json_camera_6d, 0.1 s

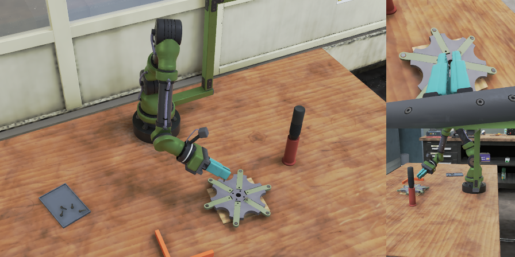R 96 135 1604, 85 47 24, 5 37 -93, 8. Camera 1290, 3 -73 -68
{"arm": {"position": [0.096, 0.135, 1.604], "rotation": [0.524, -0.800, -0.293, 0.055, 0.375, -0.925], "gripper": 0.008}}

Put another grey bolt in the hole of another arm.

{"arm": {"position": [0.136, 0.148, 1.610], "rotation": [0.448, -0.733, -0.511, -0.082, 0.535, -0.841], "gripper": 0.000}}
